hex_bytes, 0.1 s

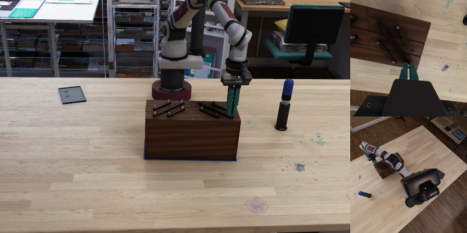R 207 630 1209, 0 100 0, 99 0 15, 4. Camera 808, 2 48 88, 100 -4 0

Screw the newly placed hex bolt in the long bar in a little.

7FC8007F3800800800FFF
